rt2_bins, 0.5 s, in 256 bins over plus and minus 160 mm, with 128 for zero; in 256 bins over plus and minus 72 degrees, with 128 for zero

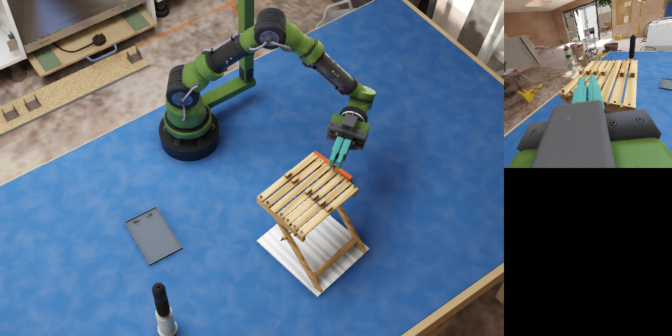R 424 165 237, 56 -83 1, -83 -56 1, 6. Camera 1139 -574 1605, -48 33 -81, 57 82 0

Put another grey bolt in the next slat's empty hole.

0 128 129 124 128 128 128 255
